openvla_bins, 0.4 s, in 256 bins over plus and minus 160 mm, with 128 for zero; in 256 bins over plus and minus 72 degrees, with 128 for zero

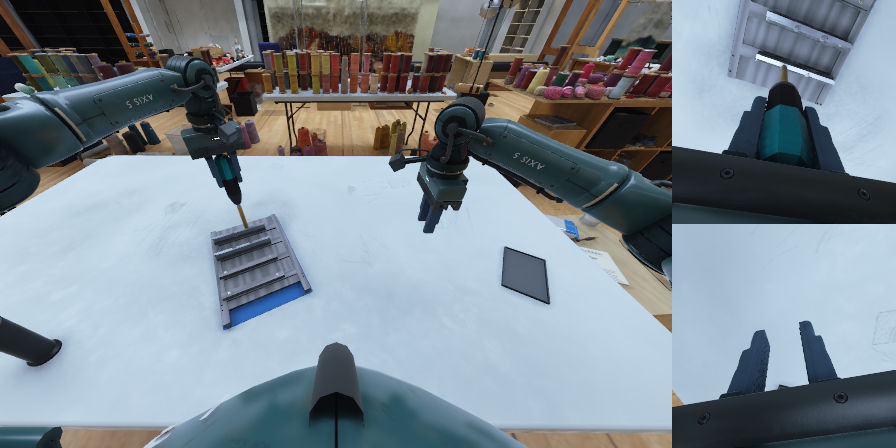R 198 -5 490, 1 75 66, 0 -66 75, 30. L -258 -109 542, -1 74 67, -84 36 -40, 33. Base. Head 0 42. Camera 481, 0 -74 -67

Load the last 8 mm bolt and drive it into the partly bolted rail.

128 128 128 128 128 128 69 128 131 130 128 128 128 1 128 128 128 128 128
